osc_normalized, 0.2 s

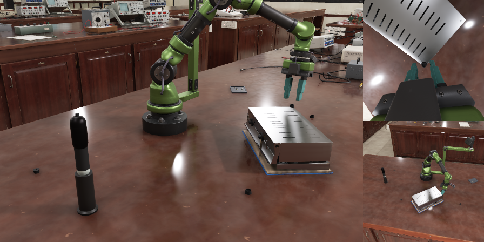R 385 244 137, 0 -17 -98, -100 0 0, 34. Camera 789 -906 479, -58 74 -35, 79 62 0

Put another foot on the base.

[0.001, 0.032, -0.006, 0.028, -0.003, 0.034, 0.29]
